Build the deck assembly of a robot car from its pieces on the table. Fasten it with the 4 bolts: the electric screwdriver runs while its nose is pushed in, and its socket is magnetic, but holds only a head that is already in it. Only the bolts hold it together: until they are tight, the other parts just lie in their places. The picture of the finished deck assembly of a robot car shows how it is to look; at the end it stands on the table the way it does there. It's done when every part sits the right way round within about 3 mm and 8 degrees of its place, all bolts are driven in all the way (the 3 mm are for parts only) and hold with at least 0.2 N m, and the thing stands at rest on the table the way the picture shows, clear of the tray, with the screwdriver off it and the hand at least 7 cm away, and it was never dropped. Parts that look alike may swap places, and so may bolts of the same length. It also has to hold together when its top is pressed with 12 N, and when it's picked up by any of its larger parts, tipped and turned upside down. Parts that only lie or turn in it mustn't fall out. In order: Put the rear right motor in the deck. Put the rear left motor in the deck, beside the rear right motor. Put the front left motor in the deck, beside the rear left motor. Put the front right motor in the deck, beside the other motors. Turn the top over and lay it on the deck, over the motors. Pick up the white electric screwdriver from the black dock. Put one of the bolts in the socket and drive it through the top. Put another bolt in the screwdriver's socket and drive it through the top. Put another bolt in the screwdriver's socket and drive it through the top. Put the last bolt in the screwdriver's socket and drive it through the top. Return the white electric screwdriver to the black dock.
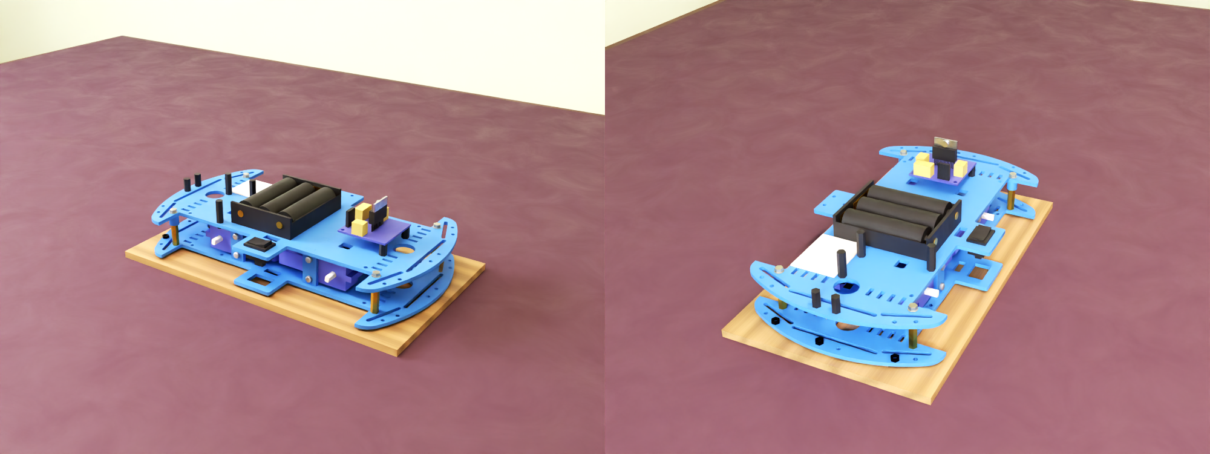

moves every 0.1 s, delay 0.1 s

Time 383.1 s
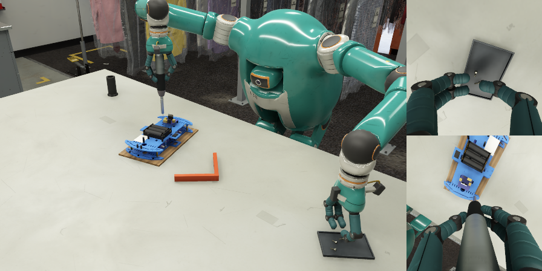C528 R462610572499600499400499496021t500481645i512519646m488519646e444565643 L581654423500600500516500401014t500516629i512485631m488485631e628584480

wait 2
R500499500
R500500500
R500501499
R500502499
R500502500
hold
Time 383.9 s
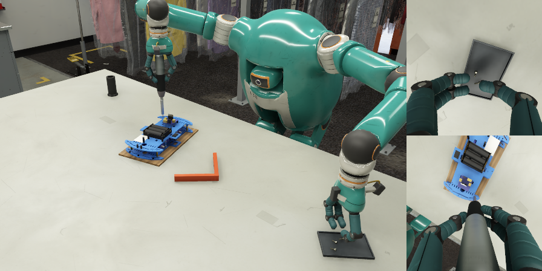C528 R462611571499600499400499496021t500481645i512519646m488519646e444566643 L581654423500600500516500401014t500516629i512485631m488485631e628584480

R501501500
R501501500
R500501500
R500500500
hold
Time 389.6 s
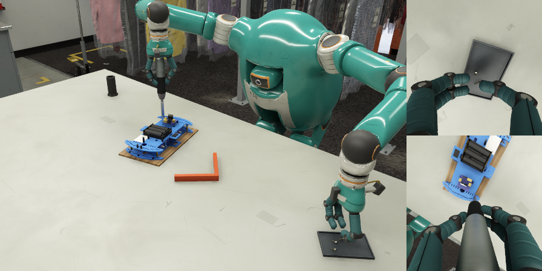C528 R462614571499600500400499496021t500481645i512519646m488519646e444567643 L581654423500600500516500401014t500516629i512485631m488485631e628584480

R500507500
R500505500
hold
R500504500
R500505500
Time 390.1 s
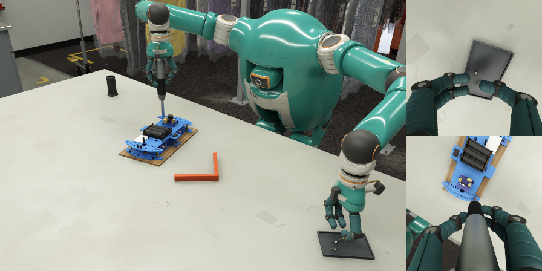C528 R463614571499600499400499496021t500481645i512519646m488519646e444567643 L581654423500600500516500401014t500516629i512485631m488485631e628584480

hold
R500505500
hold
R499505500
hold
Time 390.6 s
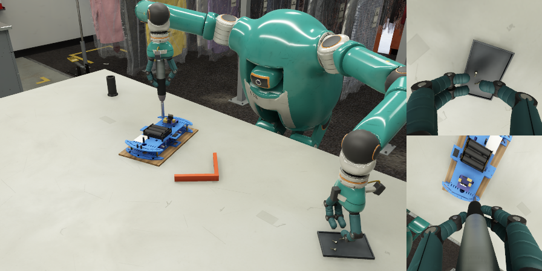C528 R463615571499600499400499496021t500481645i512519646m488519646e444567643 L581654423500600500516500401014t500516629i512485631m488485631e628584480

hold
hold
Re496520497
hold
R500507501
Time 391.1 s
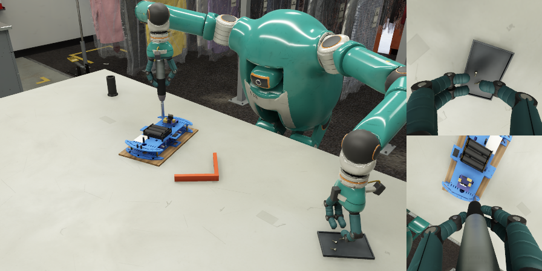C528 R463615571499600499400499496021t500481645i512519646m488519646e443570643 L581654423500600500516500401014t500516629i512485631m488485631e628584480

R500509500
R500511500i500477490m500480492 L500500500
R500513500
R499514500t500527486i500479491
R499514500
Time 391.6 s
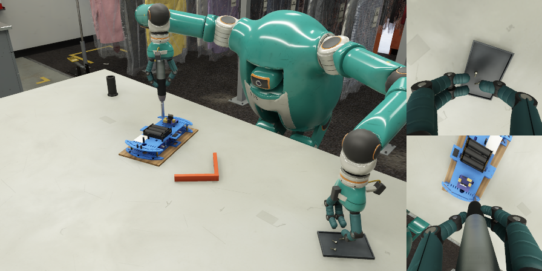C528 R463615571498600499400498496021t500481645i512519646m488518646e443572642 L582654423500600500516500401014t500516629i512485631m488485631e629584480

hold
R499515500
hold
hold
hold
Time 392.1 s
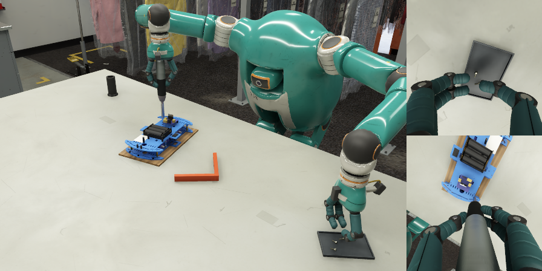C528 R463616571498600499400498496021t500481645i512519646m488518646e443572642 L582654423500600500516500401014t500516629i512485631m488485631e629584480

R499515501
hold
hold
R499515500
hold
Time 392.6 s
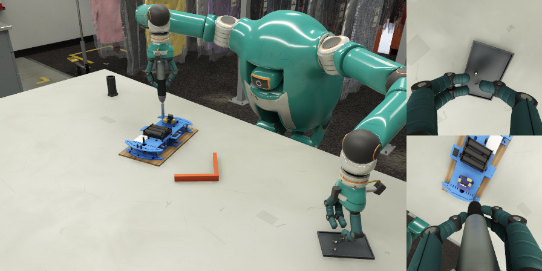C528 R463616571498600499400498496021t500481645i512519646m488518646e443572642 L582654423500600500516500401014t500516629i512485631m488485631e629584480

hold
R499515500
hold
hold
R499516501
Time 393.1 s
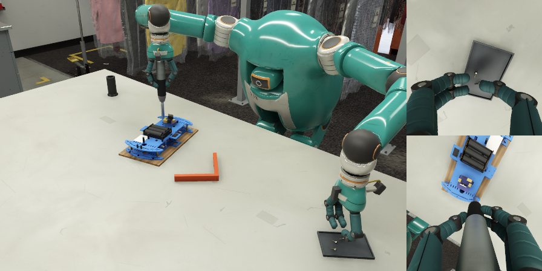C528 R463616571498600499400498495021t500481645i512519646m488519646e443572642 L582654423500600500516500401014t500516629i512485631m488485631e629584480

hold
hold
hold
Re496534494 Le498494500
hold
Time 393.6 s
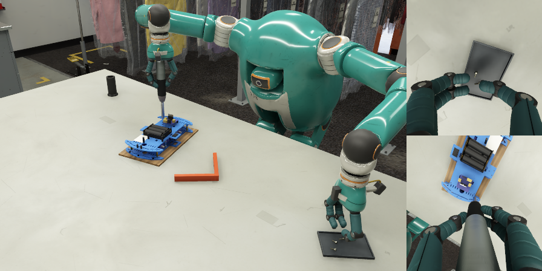C528 R463616571498600499400498495021t500481645i512519646m488518646e442577641 L582654423500600500516501401014t500516629i512485631m488485631e628584480

hold
hold
hold
hold
hold
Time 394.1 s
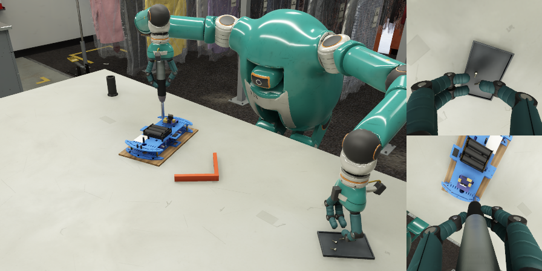C528 R463616571498600499400498496021t500481645i512519646m488518646e442580640 L582654423500600500516500401014t500516629i512485631m488485631e628583480

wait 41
R499513500 L499503499
R499507500e500498502 L499508500
R499502500 L499511500
R500498501e501492502 L499510500
R500495501 L500508500
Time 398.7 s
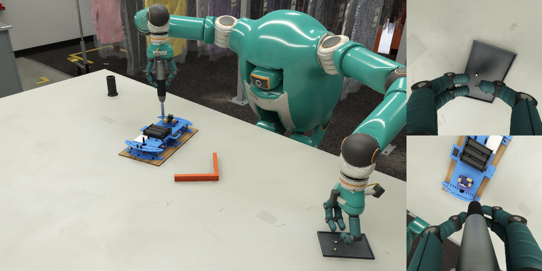C528 R463615571499600499400499496021t500481645i512519646m488518646e442577640 L582657423500600501516501401014t500516629i512485631m488485631e628585480

R500494500 L500508501
R500490500t500527487e501492499 L500507501
R500484500e502485500
R500483500 L500502500t500494500i500505500m500505500
R500484500
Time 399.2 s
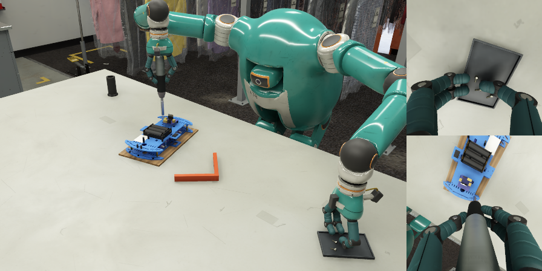C528 R462611572499600499400499496021t500481645i512519646m488518646e443573641 L581659423500600500516500401014t500516629i512485630m488485631e627584480

R501488500 L500503500i500505500m500506500
R501492500 Lt500496500i500504501m500506500
L500502500t500497500i500504501m500506500
L500502500t500497500i500504501m500505500
Lt500496500
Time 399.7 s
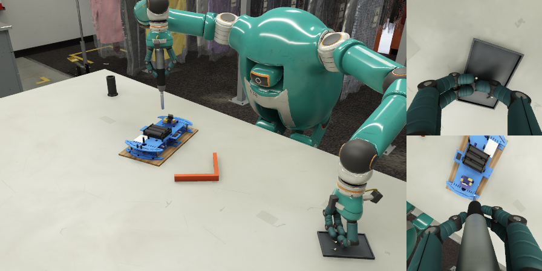C528 R463606572499600499400499496021t500481645i512519646m488518646e443571640 L581660423500600501516501401000t500509630i512493630m488493631e627585480

Lt500499499i500501500m500502499
Lt500496497i500503498m500504497
Lt500494495i500505497m500506496
L501499500
L501494500t500498499i500502499m500502499
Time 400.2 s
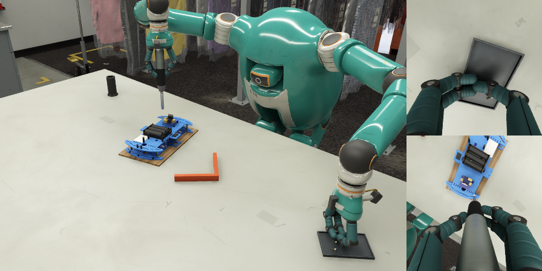C528 R463606572499600499400499496021t500481645i512519646m488518646e443571640 L581660423500600501516501401000t500506628i512496629m488497629e627585480

L501490499t500499500i500501500m500501500
L500488499
L499490500
hold
Lt500498499
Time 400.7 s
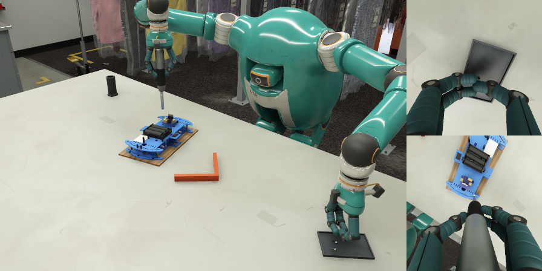C528 R463606572499600499400499496021t500481645i512519646m488518646e443571640 L581655423500600500516500401000t500506628i512496630m488497630e628583480

hold
hold
Li500502499
hold
hold
hold
hold
hold
hold
Ri500478491
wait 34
R501498498500500499500 L500498500
R504494493500501497500e501495494 L499492502500502501500
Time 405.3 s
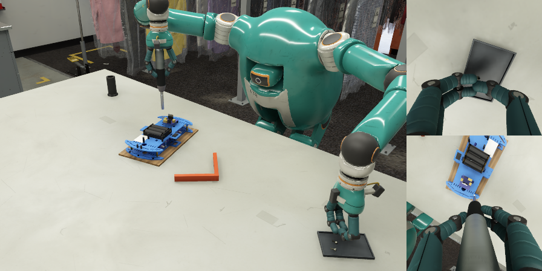C528 R463606572499600499400499496021t500481645i512519646m488518646e443571640 L581655423500600500516500401000t500506628i512496630m488497630e628583480

R507489485499502495500e502490489 L496486506500507502500e506493502
R511482475498503491500 L489488516500517504500
R516480467498503487500e504490473 L483495527501526506500
R518474460496504485500 L481490530500530508500e518491505
R519477458497505485500e506493466 L483492530499530508500
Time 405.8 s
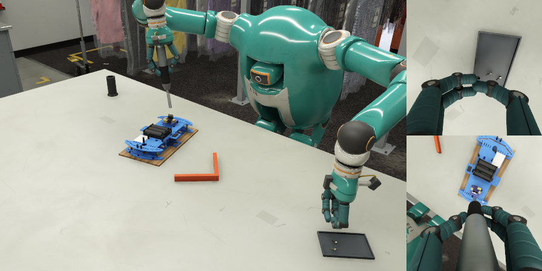C528 R468599561513599497401513499021t500481645i512519646m488518646e444567631 L576650430494600501493501400000t500506629i512496630m488497630e632579482

R520486459498505484500 L487498526499526506500
R520481458496505485500 L487490518498522507500
R517495464498504486500 L487496523498523507500
R514497467498503488500 L484493524497525508500
R516501466498503487500 L485493523497524507500
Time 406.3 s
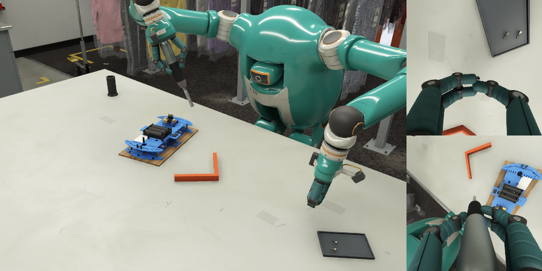C528 R479591539539591491409540507021t500481645i512519646m488519646e448567613 L568647443482598504447493415000t500506628i512496630m488497630e639576484

R520504462499504485500 L487494521497522506500
R522509459499504484500 L486494523496523507500
R523514458499504483500e512518471 L485493525495525508500
R523520459499504483500 L487494523495523508500e506497503
R522522461499504485500e517527472 L487495521495521507500
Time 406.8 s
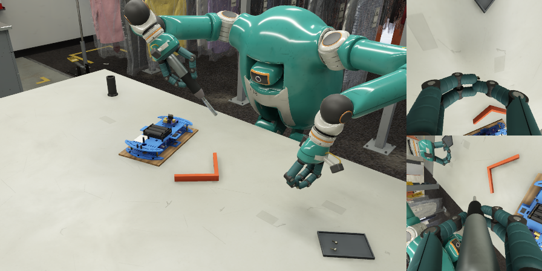C528 R490594518563577486424564511021t500481645i512520646m488519646e455575597 L560643456472596506417479448000t500506628i512496630m488497630e642575486

R521518467498503488500 L485492521493522508500
R518526477500502491500 L485499527493524508500
R516514487499501495500t500526487 L486493523492522508500
R513511495 L488495521493520507500
R507505498 L486493522492522508500
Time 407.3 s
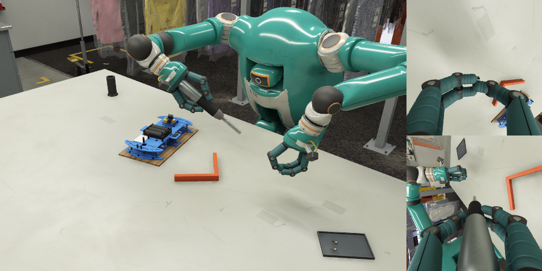C528 R501605503577562483439578514021t500481645i512520646m488519646e462586585 L552641469462592508408462489000t500506628i512496630m488497630e645574487

L484493525491523509500e500496501
L484493523491521509500
L486494521491520508500
L485494523489521509500
L483494527488523510500
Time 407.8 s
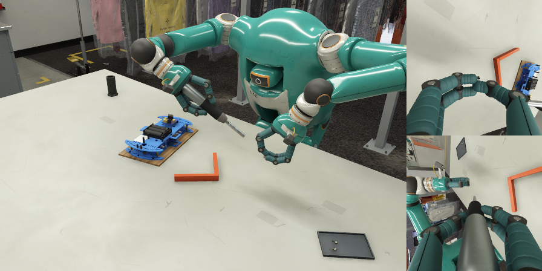C528 R503607502576562483439578514021t500481645i512520646m488519646e462587585 L544637481452587511419451532000t500506628i512496630m488497630e645573487

L483494529487524511500
L484494527487523511500
L487496521489518508500
L492497514493511505500
L496498507497505503500
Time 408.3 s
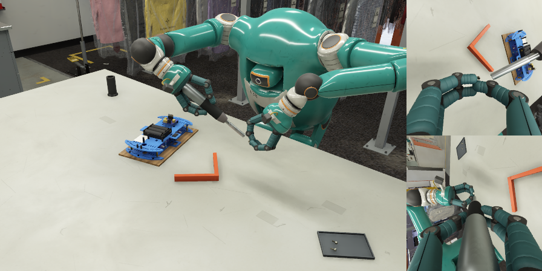C528 R503607502576562483439578514021t500481645i512520646m488519646e462587585 L535634494442580513449451571000t500506628i512496630m488497630e643575486

hold
hold
hold
hold
hold
hold
hold
hold
hold
hold
hold
hold
hold
hold
hold
hold
hold
hold
hold
hold
hold
hold
hold
hold
Ri500477490
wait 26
L500499501
L499497502
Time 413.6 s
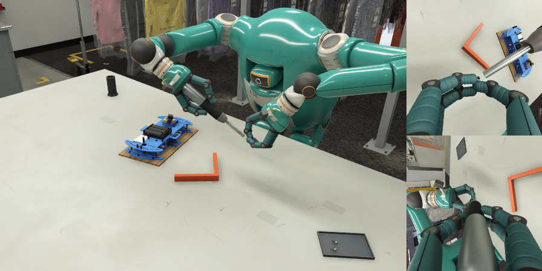C528 R503607502576562483439578514021t500481645i512520646m488519646e462587585 L534633496440579514454452575000t500506628i512496630m488497630e643576486

L498497502
L497497501
L497498501
L497498500
L498498500
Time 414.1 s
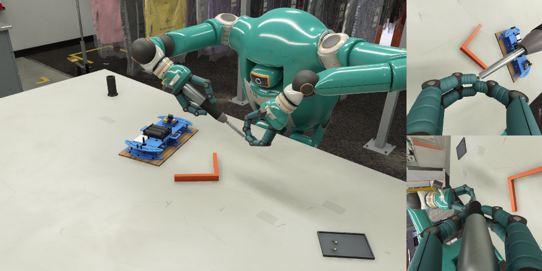C528 R503607502576562483439578514021t500481645i512520646m488519646e462587585 L533632497440579514454452575000t500506628i512496630m488497630e642576485

hold
R500499501499499500500
R499500501497497501500 L499500501
R499500500494495502500 L499500500
R499499500490492502500
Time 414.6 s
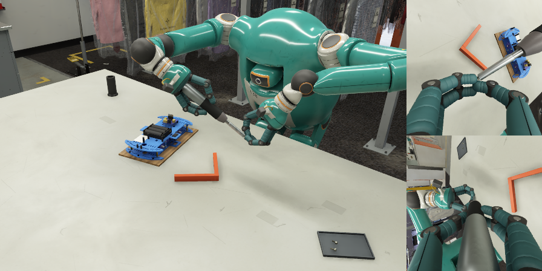C528 R503607502576562483438578509021t500481645i512520646m488519646e462588585 L532632497440579514454452575000t500506628i512496630m488497630e641576485

R500499500486489503500 L501499500t500497499m500502499
R500499500483486504500 L501499501t500498499
R500499501479483505500e501500500
R499500501474479506500
R499500501470476507500
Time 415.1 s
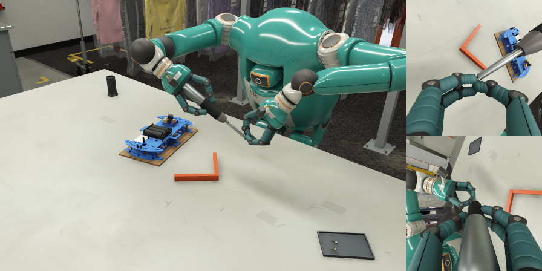C528 R503607503577562483436572475021t500481645i512520646m488519646e463589585 L532631497440579514454452575000t500506629i512496630m488497630e641576485

R499501501469475508500 L499501500
R500498501468475507500
R500500500469475507500
R499500500470476507500 L500499500
R499500500472478506500
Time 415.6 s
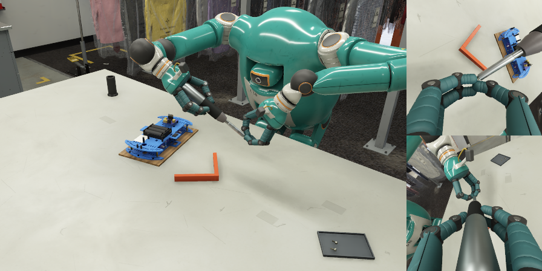C528 R502607503577562482454532417021t500481645i512520646m488519646e464592585 L532632497440579514454452575000t500505629i512496630m488497630e641576485

R499500500477481505500
R499500500483486504500
R500499500489491503500
R500499500495496502500
hold
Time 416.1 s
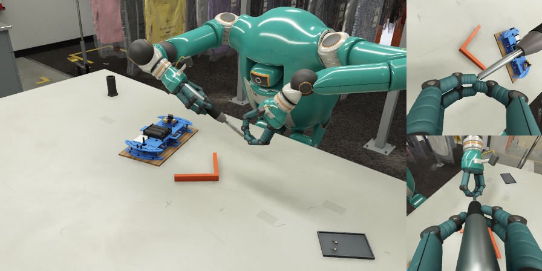C528 R502607503577561482482493402021t500481645i512520646m488519646e465594584 L532631497440579514454452575000t500505629i512496630m488497630e641575485

hold
R500500500500500500500t500526488
hold
hold
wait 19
L502501500
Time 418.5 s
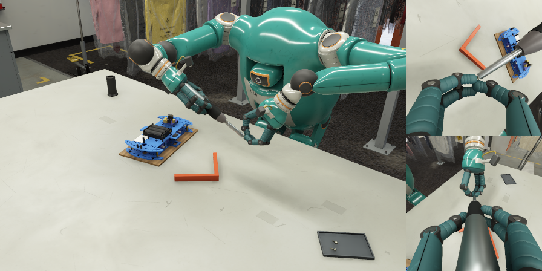C528 R502607503577562482483493402021t500481645i512519646m488519646e465594584 L532631497440579514454452575000t500505629i512496630m488497630e641575485

L504503500
L505504499
L504503499
L503502499
hold
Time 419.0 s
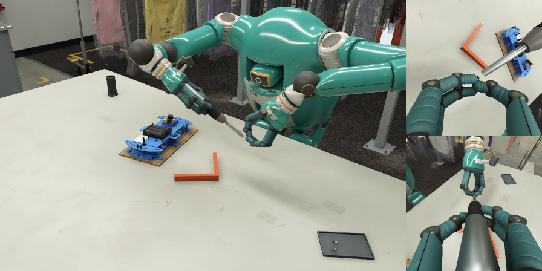C528 R502607503577562482483493402021t500481645i512519646m488519646e465594584 L534633496440579514454452575000t500506629i512496630m488497630e643575486

hold
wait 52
L497500501
L495499501
L495498501
L496497501
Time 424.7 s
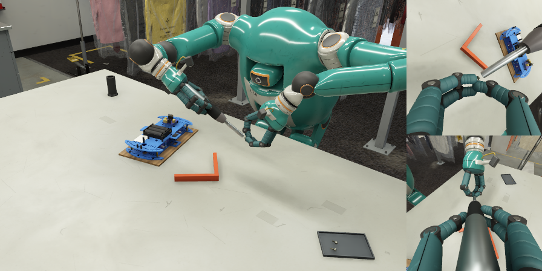C528 R502607503577562482483493402021t500481645i512519646m488519646e465594584 L532633496440579514454452575000t500506629i512496630m488497630e641576485

L497497501
L498498500
L499499500
hold
R501499501502501499500
R501499501505504498500e497497502 L500499500
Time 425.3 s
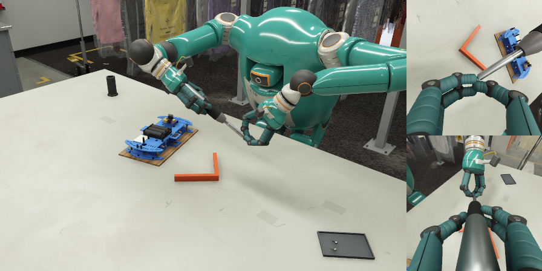C528 R502607503577562482483493402021t500481645i512519646m488519646e465594584 L531632497440579514454452575000t500505629i512496630m488497630e640576485

R501499500508507498500
R501498500512510497500 L500499501
R500499500516513496500
R500499500520515495500 L500500501
R500499500524519494500 L499500500
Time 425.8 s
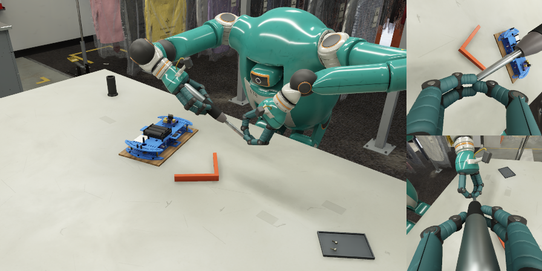C528 R502607503577562482468512406021t500481645i512519646m488519646e464592585 L531631497440579513454452575000t500505629i512496630m488497630e641576485

R501499500528523494500
R501499500530525493500
R501498500531526492500
R501498499532526492500
R500498499531525493500i500476490
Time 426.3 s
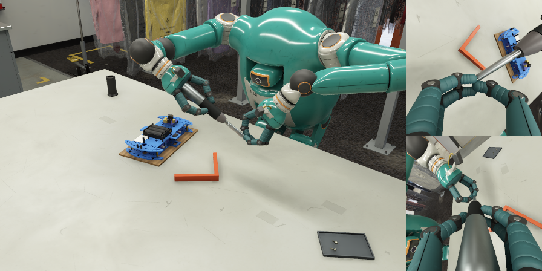C528 R502607503576562482438562452021t500481645i512520646m488519646e463590585 L531631497440579514454452575000t500505629i512496630m488497630e640576485

R500499500528523494500e498492501
R500499500525520494500
R500500500520516495500
R500500499514511497500
R500499500507506499500
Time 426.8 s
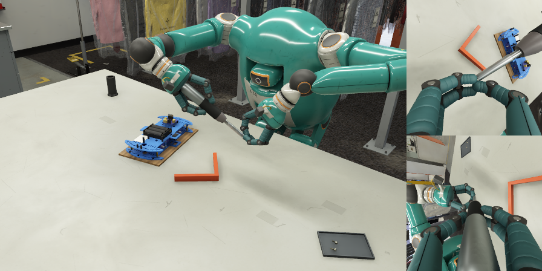C528 R502607502576562483438578506021t500481645i512520646m488519646e463587585 L531631497440579514454452575000t500505629i512496630m488497630e640576485

hold
hold
hold
L501500500
hold
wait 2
